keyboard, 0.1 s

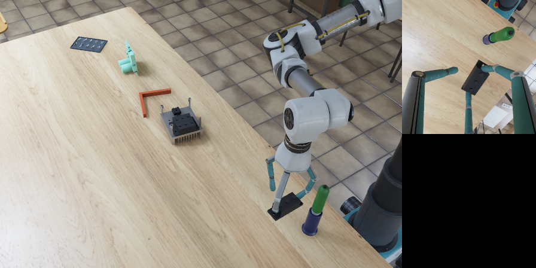R 224 907 648, -1 100 -1, 54 0 -84, 64, tips 0 -36 199, 35 19 200, -35 19 200. Base. Camera 1141, 1 72 69, 100 -1 0

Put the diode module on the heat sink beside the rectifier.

> d4 r9 w3 e2 x15
